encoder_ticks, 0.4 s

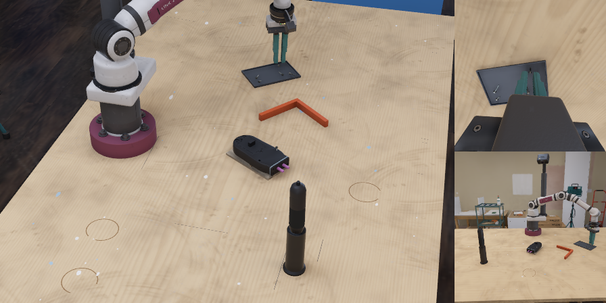R joints -54 65 55 -16 69 -80, 315 449 33, -2 4 -100, 91 41 0, 10. Camera 686 -1460 1160, -21 77 -60, 96 26 -1
1434,2789,2671,1864,2833,1135,10

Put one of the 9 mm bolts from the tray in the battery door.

1438,2805,2678,1874,2805,1138,20
